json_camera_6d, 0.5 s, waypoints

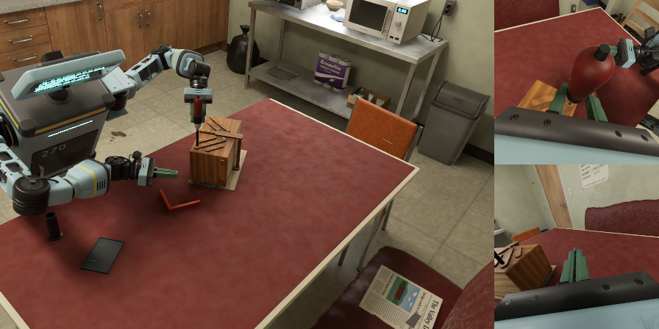R -265 36 1552, 98 11 17, 8 59 -80, 2. L -194 -179 1687, 0 98 -19, -99 -3 -11, 33. Base. Camera 1174, 8 -80 -59
{"right": {"position": [-0.265, 0.036, 1.552], "rotation": [0.187, -0.798, -0.573, 0.076, 0.593, -0.802], "gripper": 0.002}, "left": {"position": [-0.194, -0.179, 1.687], "rotation": [0.113, -0.187, -0.976, -0.994, -0.025, -0.111], "gripper": 0.033}, "base": [0.000, 0.000, 0.000]}

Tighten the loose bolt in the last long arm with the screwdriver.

{"right": {"position": [-0.266, 0.035, 1.552], "rotation": [0.186, -0.799, -0.572, 0.077, 0.593, -0.802], "gripper": 0.000}, "left": {"position": [-0.135, -0.224, 1.697], "rotation": [0.115, -0.187, -0.976, -0.993, -0.025, -0.112], "gripper": 0.023}, "base": [0.000, 0.000, 0.000]}
